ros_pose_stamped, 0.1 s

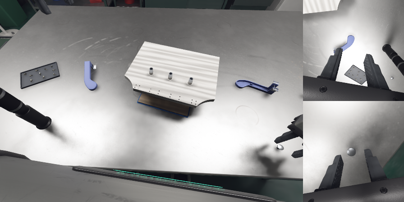R 259 -370 797, 0 0 -100, -71 -71 0, 40. L 383 238 1080, 0 -1 -100, -87 49 0, 40. Base. Head 8 58. Camera 108 10 1200, 52 7 -85, 14 -99 0
right_pose: {position: {x: 0.2595, y: -0.3700, z: 0.7970}, orientation: {x: 0.924, y: -0.382, z: 0.001, w: 0.001}}
right_gripper: {position: 0.0397}
left_pose: {position: {x: 0.3834, y: 0.2382, z: 1.0796}, orientation: {x: 0.504, y: -0.864, z: 0.002, w: 0.004}}
left_gripper: {position: 0.0401}
base: {forward: 0.0000, left: 0.0000, turn_left: 0.000}
head: {pan: 0.141, tilt: 1.012}

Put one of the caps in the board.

right_pose: {position: {x: 0.2595, y: -0.3700, z: 0.7974}, orientation: {x: 0.924, y: -0.382, z: 0.001, w: 0.001}}
left_pose: {position: {x: 0.3877, y: 0.2861, z: 1.0516}, orientation: {x: 0.619, y: -0.785, z: -0.002, w: 0.002}}
base: {forward: -0.0001, left: 0.0000, turn_left: 0.000}
